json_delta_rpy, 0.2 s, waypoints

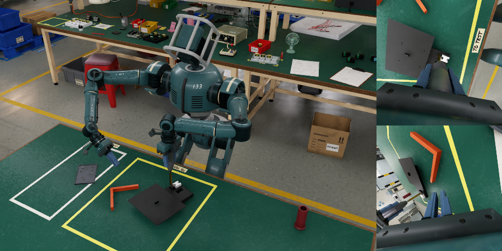R 474 -193 88, 7 74 -67, -17 -65 -74, 8. L 433 88 174, -1 -1 -100, -98 17 0, 37. Base. Camera 1550 816 1202, -74 -42 -53, -49 87 -1

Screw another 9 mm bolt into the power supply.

{"right": {"position": {"x": 4.1, "y": -26.5, "z": -3.3}, "rotation": {"roll": -7.6, "pitch": 12.2, "yaw": -13.4}, "grip": 0.08}, "left": {"position": {"x": 0.4, "y": 0.1, "z": 1.9}, "rotation": {"roll": 0.0, "pitch": -0.1, "yaw": 0.0}, "grip": 0.00}, "base": {"forward": 0.0, "left": 0.2, "turn_left": 0.0}}
